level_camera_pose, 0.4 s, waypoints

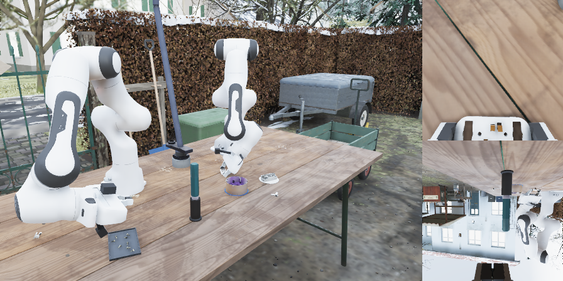R -255 446 817, 81 23 54, -55 1 83, 2. L 63 601 1404, -59 80 -8, -13 1 99, 72. Camera 1387, 0 30 95, 100 0 0
R436612454581523554445501583002 L516650601441580492487501599072

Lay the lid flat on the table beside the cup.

R436611454581523554445500583000 L516651601441580492488501599062
